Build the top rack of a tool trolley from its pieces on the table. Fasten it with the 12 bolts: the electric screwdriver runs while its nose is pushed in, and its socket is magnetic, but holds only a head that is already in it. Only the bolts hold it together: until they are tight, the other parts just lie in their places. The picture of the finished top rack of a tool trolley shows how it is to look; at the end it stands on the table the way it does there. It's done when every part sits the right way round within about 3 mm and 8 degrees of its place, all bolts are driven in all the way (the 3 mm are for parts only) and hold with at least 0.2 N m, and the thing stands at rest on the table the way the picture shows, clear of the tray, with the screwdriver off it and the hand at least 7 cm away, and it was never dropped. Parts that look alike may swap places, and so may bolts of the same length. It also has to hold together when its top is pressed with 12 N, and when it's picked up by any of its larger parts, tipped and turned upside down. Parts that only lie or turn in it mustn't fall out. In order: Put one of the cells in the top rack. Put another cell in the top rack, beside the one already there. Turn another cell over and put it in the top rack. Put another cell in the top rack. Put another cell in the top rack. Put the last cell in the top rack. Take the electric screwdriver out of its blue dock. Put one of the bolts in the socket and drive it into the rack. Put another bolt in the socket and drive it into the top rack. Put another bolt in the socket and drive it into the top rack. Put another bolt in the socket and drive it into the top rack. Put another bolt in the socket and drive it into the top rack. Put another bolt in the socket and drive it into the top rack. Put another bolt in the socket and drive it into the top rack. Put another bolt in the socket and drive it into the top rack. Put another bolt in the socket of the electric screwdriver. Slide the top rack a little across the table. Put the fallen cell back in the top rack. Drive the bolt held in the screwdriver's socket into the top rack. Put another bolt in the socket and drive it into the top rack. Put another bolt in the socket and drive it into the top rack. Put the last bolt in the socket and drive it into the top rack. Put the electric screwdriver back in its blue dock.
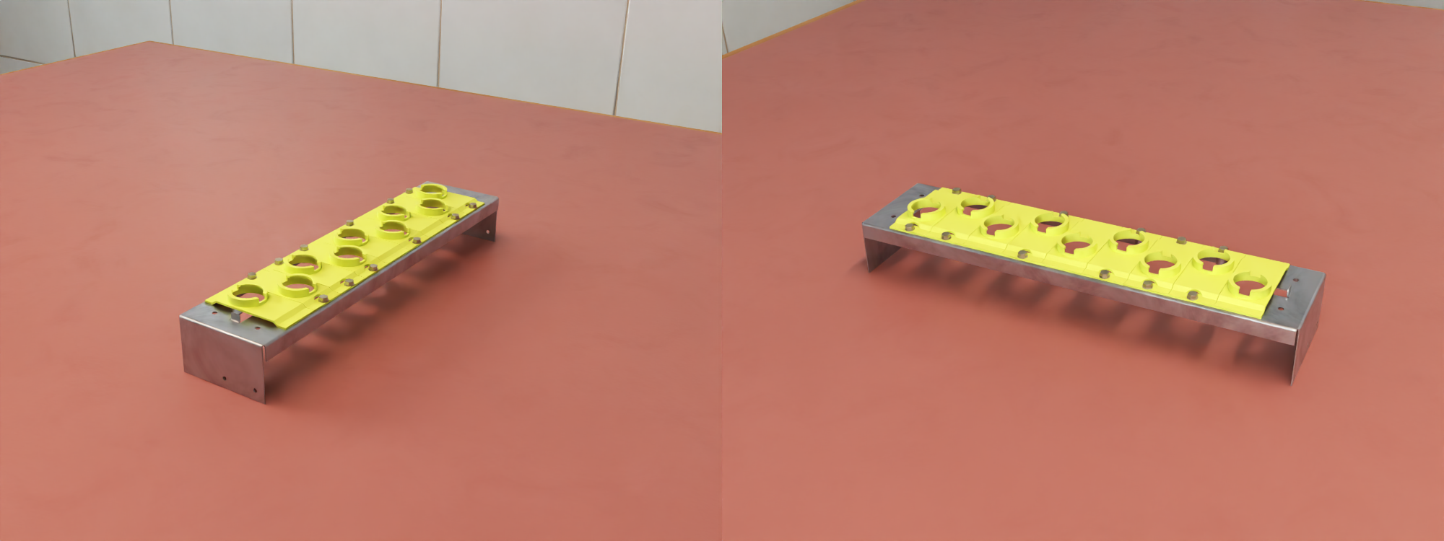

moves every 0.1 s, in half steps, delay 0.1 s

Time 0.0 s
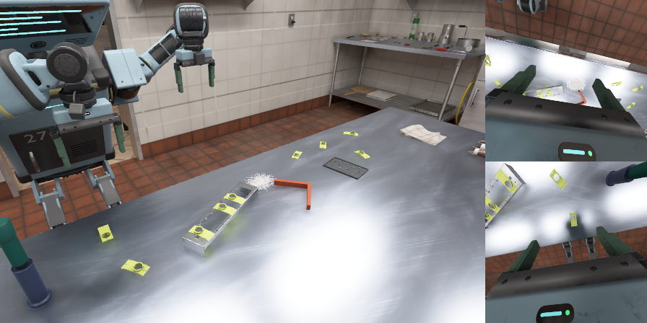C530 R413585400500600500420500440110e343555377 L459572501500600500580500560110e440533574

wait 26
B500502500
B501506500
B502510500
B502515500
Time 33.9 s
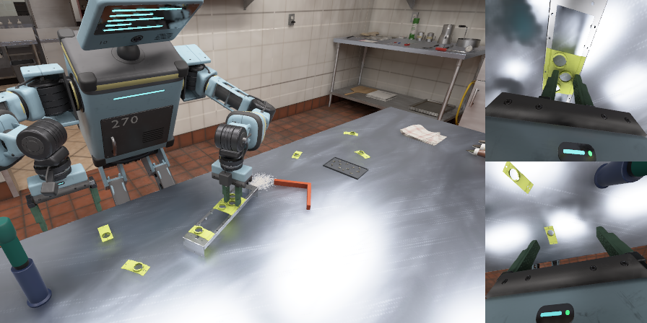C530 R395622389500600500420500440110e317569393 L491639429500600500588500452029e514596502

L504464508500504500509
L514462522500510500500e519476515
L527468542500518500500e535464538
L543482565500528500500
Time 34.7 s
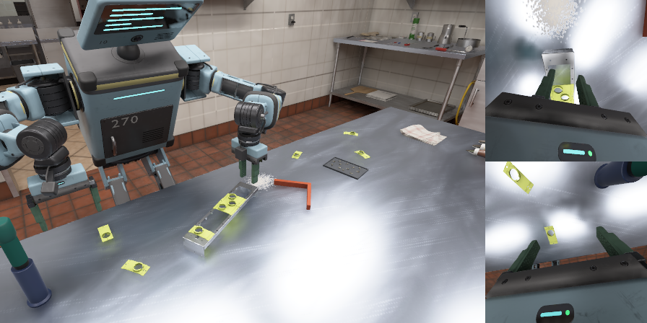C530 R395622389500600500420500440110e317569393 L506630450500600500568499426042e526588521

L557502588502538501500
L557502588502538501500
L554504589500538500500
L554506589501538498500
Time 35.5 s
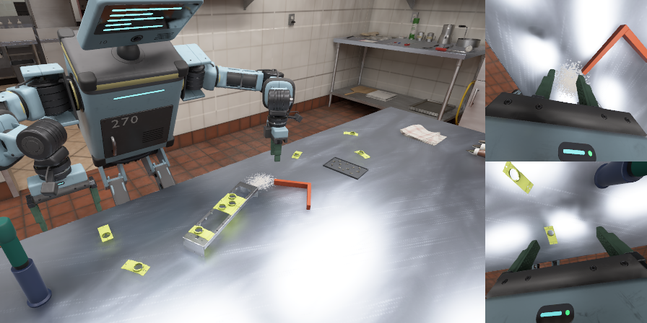C530 R395622389500600500420500440110e317569393 L531632489500600499515499401042e529582564

L558504587502538501500
L560504590500540500500
L560504593500542500500
L559504592500540500500
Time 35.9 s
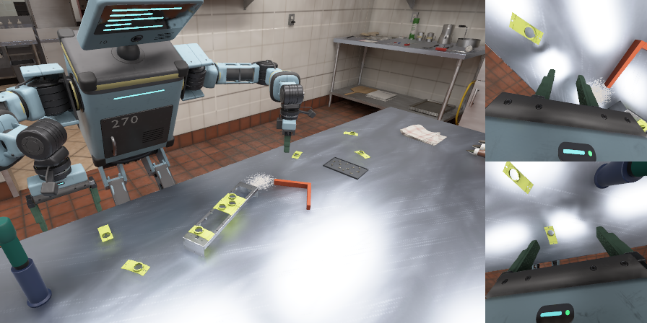C530 R395622389500600500420500440110e317569393 L544633509500600500485500401042e524576581

L551510582500536500500
L543522565501530498500
L531534547501522498500
L518544527500512500500
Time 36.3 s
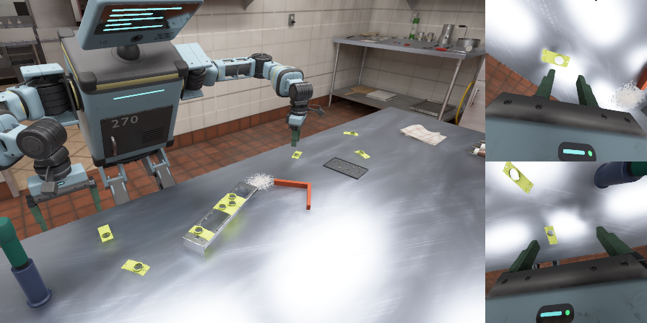C530 R395622389500600500420500440110e317569393 L554636525500600500461500408042e519570592

L509544511
L502534504500502500500
L500520500
hold
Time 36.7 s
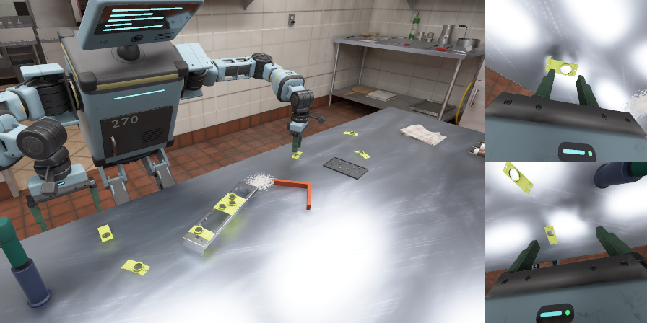C530 R395622389500600500420500440110e317569393 L556645527499600500457500410042e518571592

hold
hold
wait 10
L500504500500500500491
L503510499
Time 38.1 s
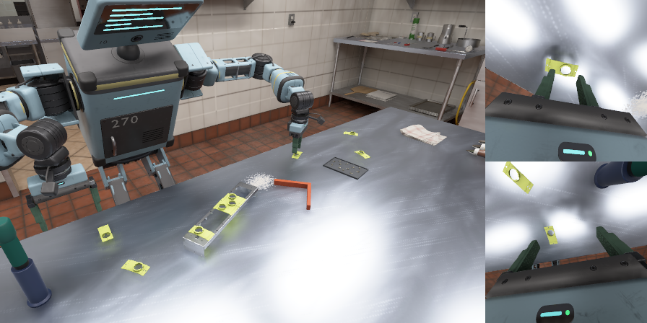C530 R395622389500600500420500440110e317569393 L556645527500600500457500410042e518571592

L504518501
L504522501
L502520501
L498516499
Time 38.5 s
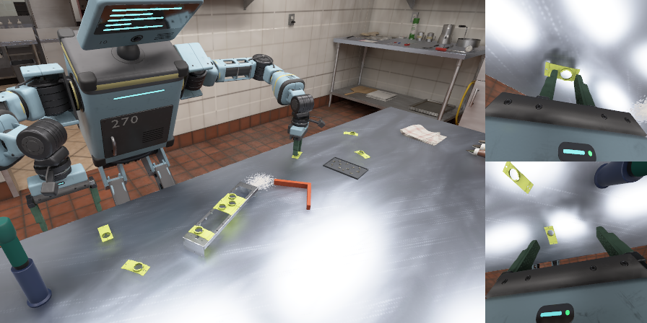C530 R395622389500600500420500440110e317569393 L557649527500600500457500410033e519572591

L498512499
L500506500
L500502500
L500502500500500500487
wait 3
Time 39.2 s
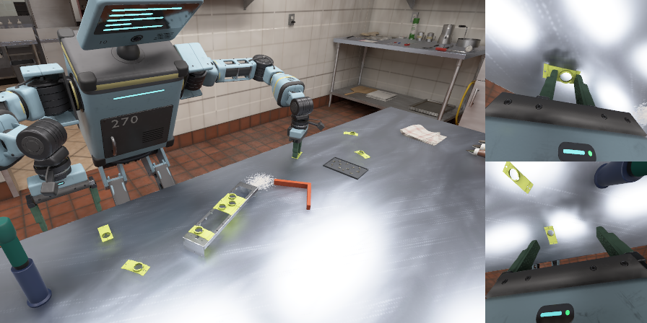C530 R395622389500600500420500440110e317569393 L557651527500600500457500410033e519573590

hold
hold
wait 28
R501502503 L500498500
R503508509 L500490500
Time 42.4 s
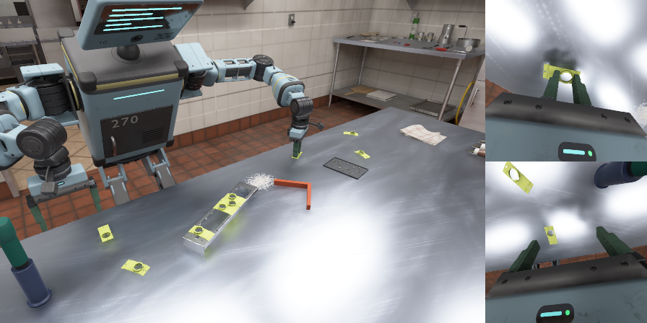C530 R395622389500600500420500440110e317569393 L557651527500600500457500410025e519573590

R506516523500502500460 L499476497
R511526541500502500460 L497462493500498500500
R514534550500504500460 L489454483500494500500
R516542556500504500460 L477458466500486500500
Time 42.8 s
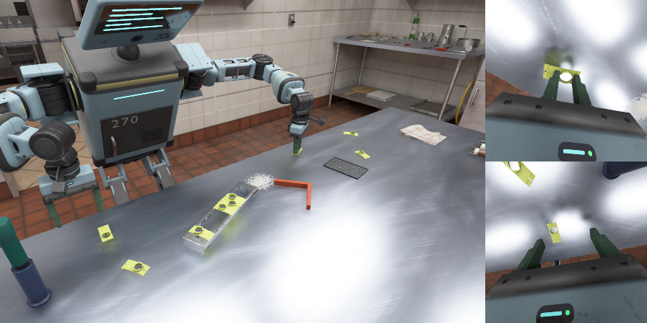C530 R397626395500600500419500441080e319570392 L556645526500600500458500409025e519572591

R515548553500504500469 L465468445500478500500
R512554544 L455482427500472500500
R508556532 L447490417500468500500
R505552518e511516498 L445490413500468500500e526526443
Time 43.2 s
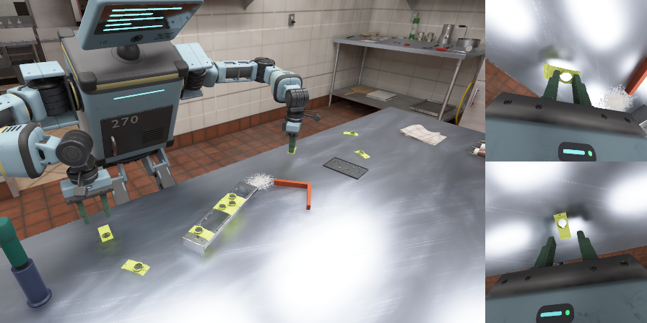C530 R400637406500600500418500443042e324575391 L547639513500600500475500403025e521574587

R502542508 L443490412500468500500
R501528503 L445490413500466500500
R500518500 L444494415499466502500
L444492415500466500500e520522420
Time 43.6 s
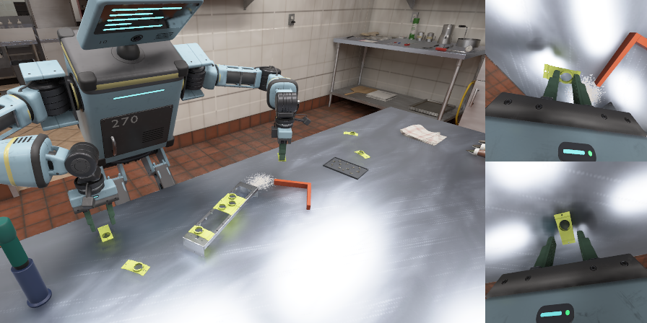C530 R400645408500600500418500443042e326578391 L535637494500600500500500400025e527580573

L444492415500466500500
L443490412500466500500
L445490410500466500500
L444490407500464500500
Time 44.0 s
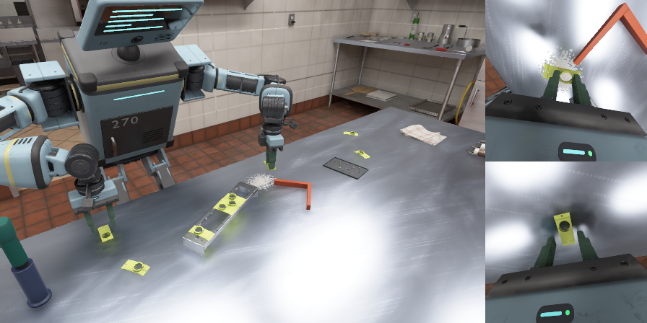C530 R400646407500600500418500443042e325579391 L522635475500600500526500403025e530586554

L440490407500464500500
L442492411500466500500
L445492413498466499500e480504405
L445490413497466501500
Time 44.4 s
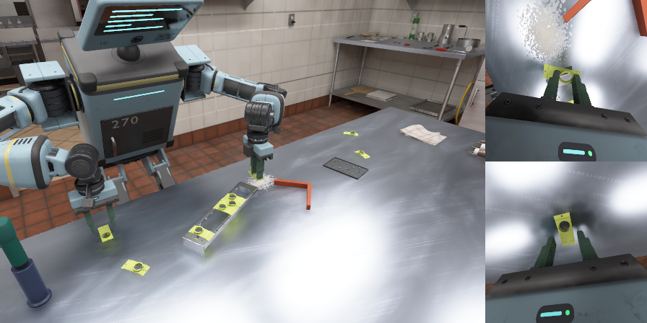C530 R400646407500600500418500443042e325579391 L510633455501600501551500414025e528590531

L445490413499466502500
L444492415500466500500
L444492415498468499500
L445492413498468499500
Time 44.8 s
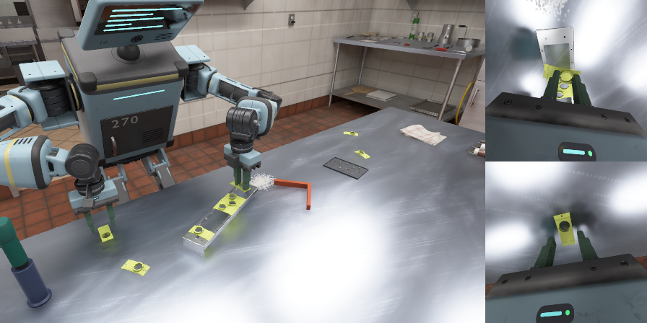C530 R400646407500600500418500443042e325579391 L497631436500600500571500430025e521590510

L447496417500468500500
L454504428500472500500e451490433
L466516446498480499500
L480528465498488499500
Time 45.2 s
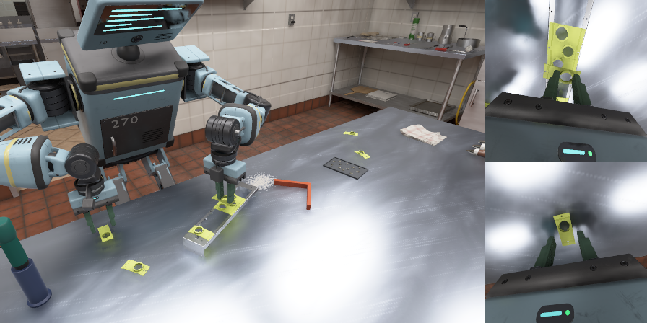C530 R400646407500600500418500443042e325579391 L486631419501600501585500448025e509589492

L489534483497492501500
L497526493
L498518499500500500500
hold
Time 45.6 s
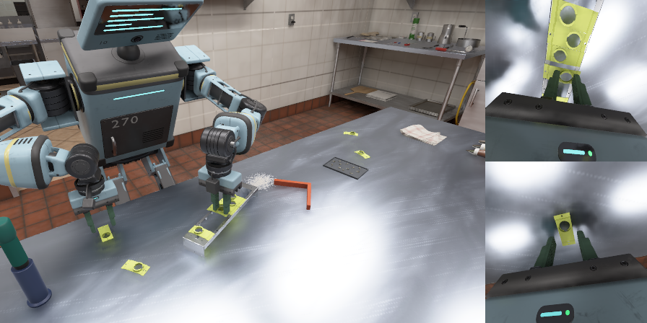C530 R400646407500600500418500443042e325579391 L484637415501600500588499452025e505591489

L500502500
hold
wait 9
L500500500500500500508
L500504500
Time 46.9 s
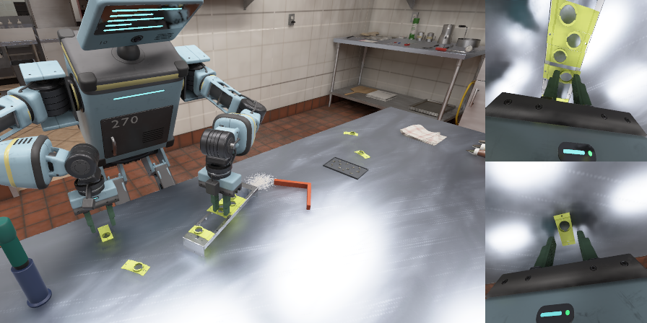C530 R400646407500600500418500443042e325579391 L484637415501600500588499452025e505591489

L498510499
L498512499
L500510500
L500508500
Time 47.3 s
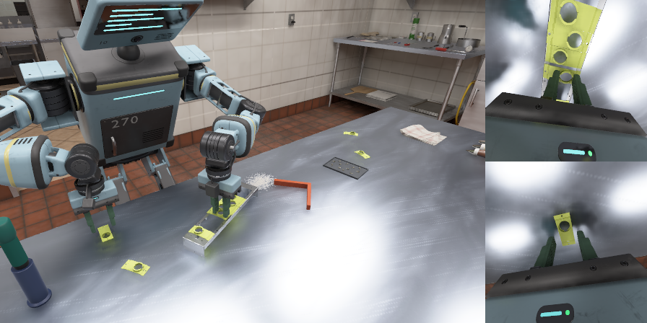C530 R400646407500600500418500443042e325579391 L484639415501600500588499452025e504592489

L500508500
hold
L500502500
hold
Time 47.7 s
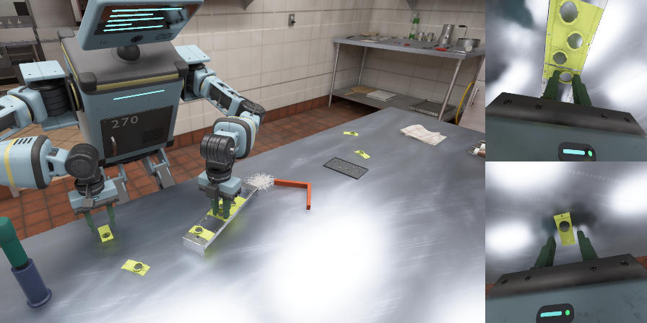C530 R400646407500600500418500443042e325579391 L484641415501600500588499452025e504593489

L501502503
L502502504
L502500504
L502502504
L501502503
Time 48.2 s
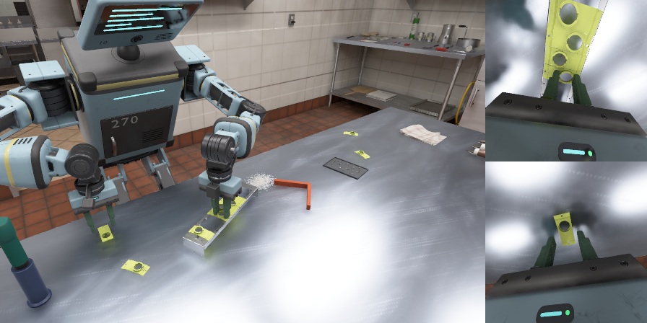C530 R400646407500600500418500443042e325579391 L484641416501600500588499452025e505593490

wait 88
L500502500500500500505
L500500500
hold
hold
L500500500500500500515
L500500500500500500503
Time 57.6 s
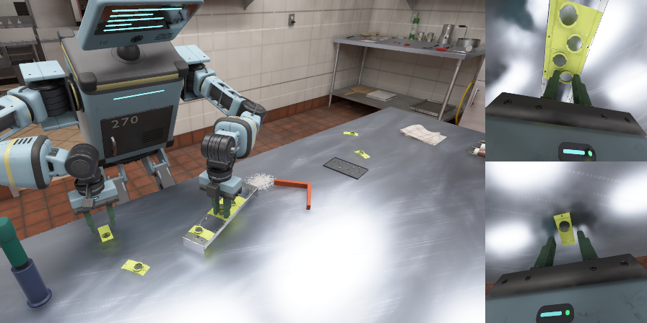C530 R400646407500600500418500443042e325579391 L484641416501600500588499452025e505593490

R500502500500502500493
R498508499 L500498500
R498516499 L500496500
R500520500500498500500 L500492500
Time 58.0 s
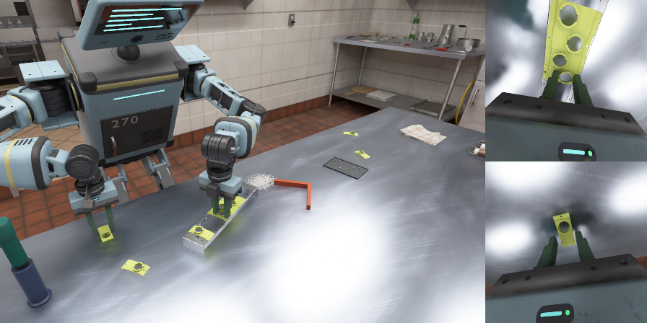C530 R400647407500600500418500443035e325579391 L484640416501600500588500452028e505593490

R500522500 L502486501500500500505
R500518500 L502474501
R500514500 L503464507500502500500
R500510500 L510458521500508500500
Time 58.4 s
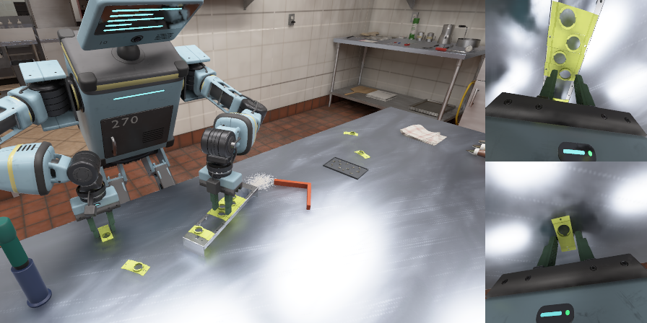C530 R400651407500600500418500443035e326581391 L484636416501600500587499451033e505592490

R500506500500500500488 L518460538502514501500
L527470557502522501500e542486545
L533482570500528500500e554478563
L539488582500532500500e559476578
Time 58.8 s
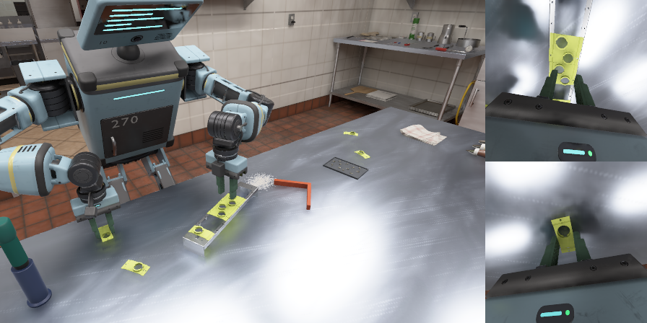C530 R400652407500600500418500443028e326581391 L489628426500600500580500440033e512589496

L542490588502536501500
L542490588502536501500
L542490585500534500500
L542490588500536500500
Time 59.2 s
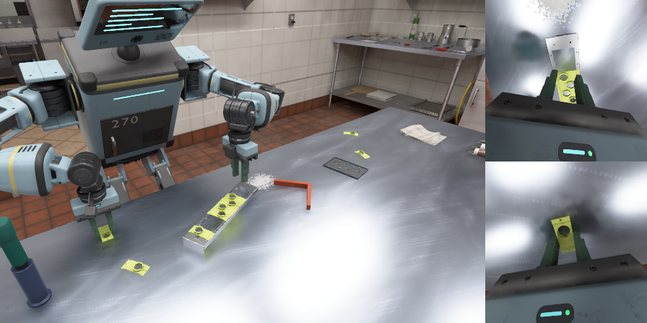C530 R400652407500600500418500443028e326581391 L498626445500600499562499421033e523585514

L545490590502538501500
L547490592502536501500e524482598
Re501498498 L544490589501536498500
L537490578501532498500
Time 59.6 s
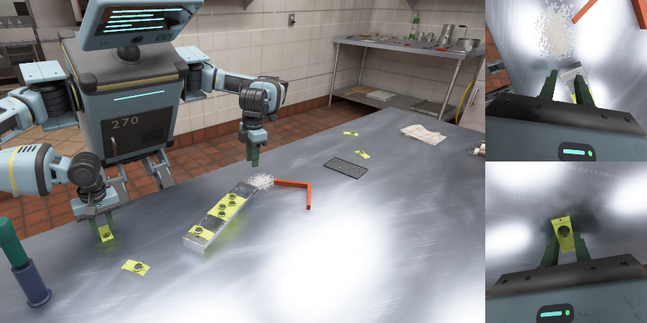C530 R400652407500600500418500443028e326582391 L508624465500600499538499407033e530583535

L530492563502526501500
L522496546502518501500
L513496528500510500500
L506498513
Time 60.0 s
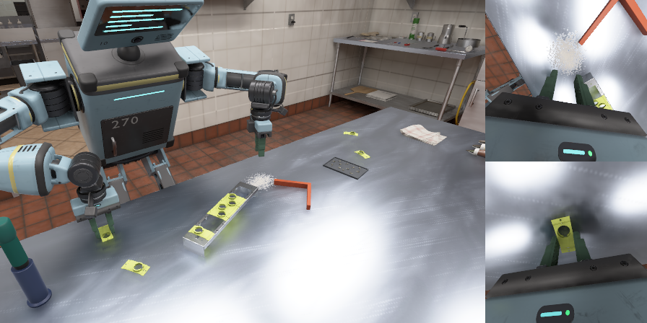C530 R400652407500600500418500443028e326581391 L514622478500600499521499402033e531580551

hold
L501500498502500501500
hold
hold
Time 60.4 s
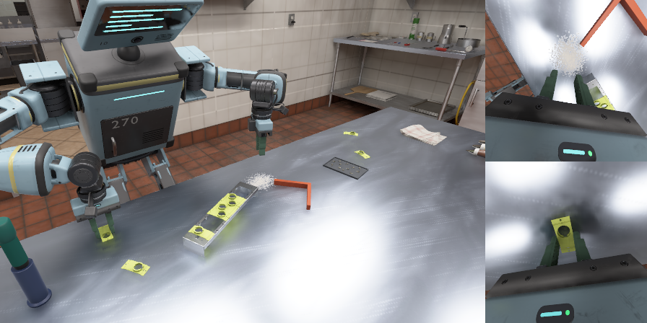C530 R400652407500600500418500443028e326581391 L515622479500600500520500402033e531580553

hold
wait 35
R500496500 L493498496496504502500
R500486500 L485496490492510509509
R502470501501502498500 L472492481483518518500
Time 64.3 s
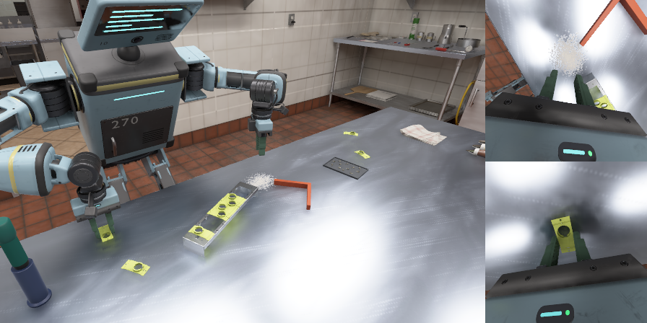C530 R400652407500600500418500443028e326581391 L514622478499600499519499402033e531580553

R503458502502504497500 L458486472475524527500
R512452508508512491500 L450482467467530531500
R521448512514520486500 L448480463462534532500
R532450517523530479500 L445476461456534533500
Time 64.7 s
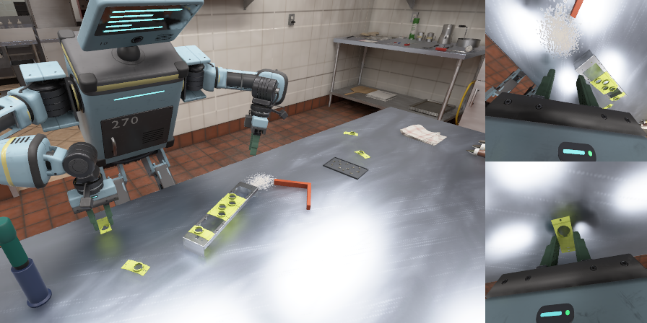C530 R401643408504600503416505447028e324578391 L506619473480597483503483401042e530582556

R545454523532538473500 L443474459452534533500
R550456526537544470500 L441472458448532530500e492516519
R551456524542544470500 L440470457445530528500
R549456523544542474500 L438470459443528527500
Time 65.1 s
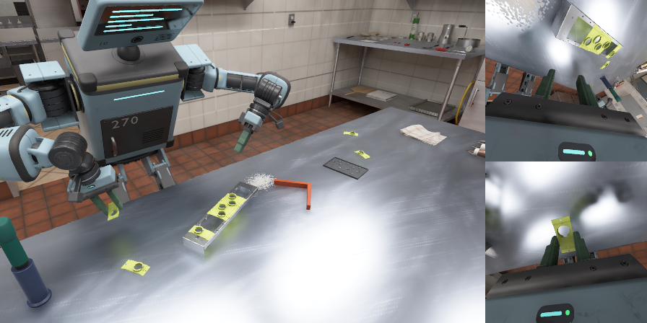C530 R410632413525595520408530475028e319577392 L493613464451578461486449415042e529585560

R547456524544538477500 L438472459442526526500
R545454523547534481500 L443468459438520524500
R546456521548532482500 L446468462437516523500
R548454522553532482500 L445470463438514521500e479568484
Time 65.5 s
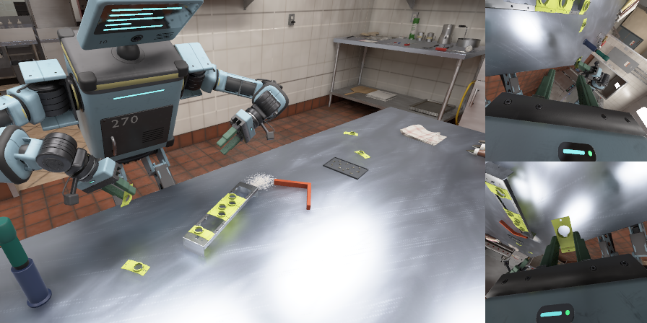C530 R420622418550578539413547516028e316579394 L480607455430545445486415449042e527594561

R547452524557530483500e499514502 L445472463442510519500
R548448522560528485500 L450476464452506514500
R548446522562524486500 L451484465464502510500
R543450522561518488500 L455492467481500507500e469556460
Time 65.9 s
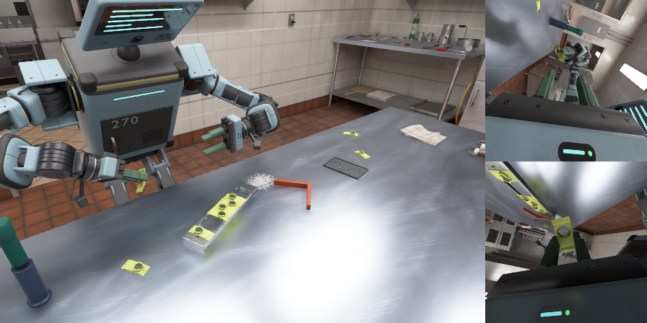C530 R431611423568550553427542554028e316582394 L468600447421510439496401489042e521610555

R542452521558514488500 L458496469491500503500
R542454521555512489500 L468498476
R542458521552508491500 L479500484
R544466524543504493500 L490500493
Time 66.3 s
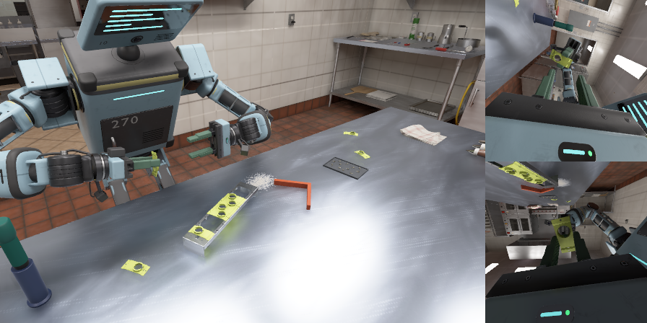C530 R441601427578518560438517576028e320591394 L459599440421501439499400499042e516619547

R547476531532504495500
R545486533518502498500 L500500500
R539496531
R528500523501500498500
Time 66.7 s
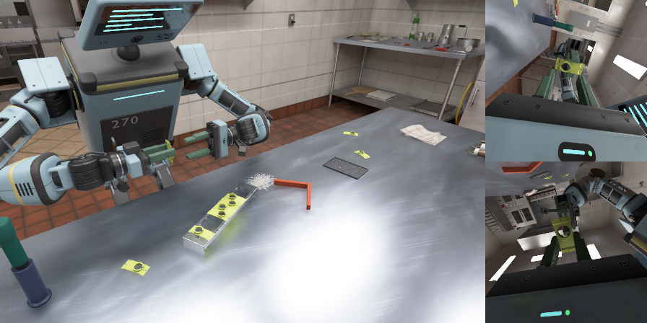C530 R451595433580500560440500580028e330599394 L458599439421501439499400499042e516619546

R517500514
R508500506
hold
hold
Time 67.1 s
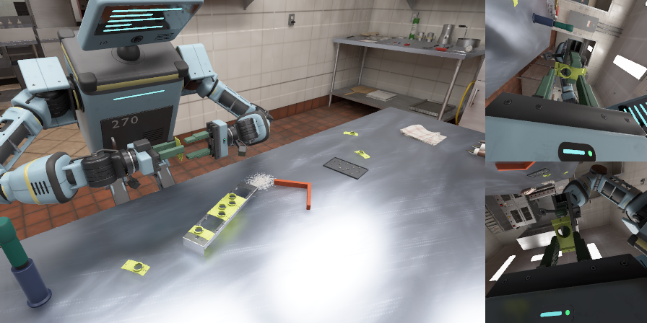C530 R455595437580499560440500580028e335600394 L458599439421501439499400499042e516619546

hold
R499500502
hold
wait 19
L498500499500500500491
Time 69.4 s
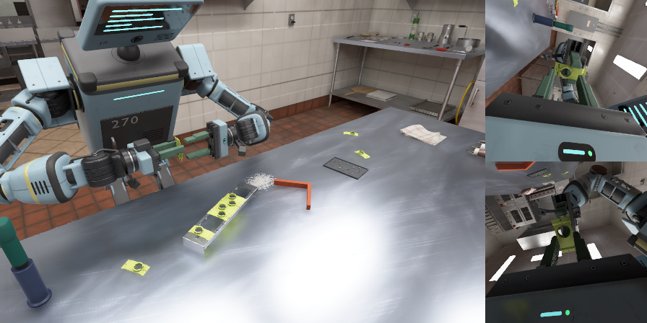C530 R455595437580499560440500580028e335600394 L458599439421501439499400499042e516619546

L493500496
L489500491499500497500
L488500489
L488500489
